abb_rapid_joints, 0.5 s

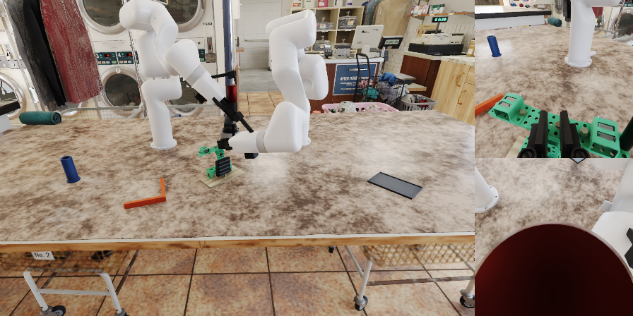R joints 21 -26 20 148 63 43 91, 321 13 249, 3 67 -74, 100 -4 0, 30. L joints -136 -29 150 122 79 97 -152, 383 -4 140, -49 -84 -23, -86 51 0, 12. Camera 1271 55 525, -89 -2 -45, 0 100 -3
T_ROB_R: MoveAbsJ [21.4,-26.4,20.0,148.0,62.8,43.1,90.9], vmax, fine, tool0;
T_ROB_R: g_MoveTo 29.5;
T_ROB_L: MoveAbsJ [-136.2,-29.2,149.9,121.8,79.1,97.4,-151.6], vmax, fine, tool0;
T_ROB_L: g_MoveTo 12.1;

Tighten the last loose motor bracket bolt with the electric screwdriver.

T_ROB_R: MoveAbsJ [19.5,-28.3,17.6,145.8,58.8,47.9,93.0], vmax, fine, tool0;
T_ROB_R: g_MoveTo 0.0;
T_ROB_L: MoveAbsJ [-136.0,-29.3,149.9,122.1,79.1,96.7,-151.8], vmax, fine, tool0;
T_ROB_L: g_MoveTo 12.0;
